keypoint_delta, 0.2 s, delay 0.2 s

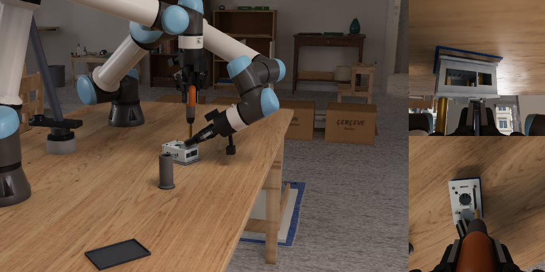R -44 314 1614, -1 100 0, 71 1 71, 34. L -39 450 1571, -82 51 26, -30 0 -95, 4. Camera 524, 0 27 96, 100 0 0

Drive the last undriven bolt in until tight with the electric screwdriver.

R500504499524500524476500476 L500500500499500496501500504
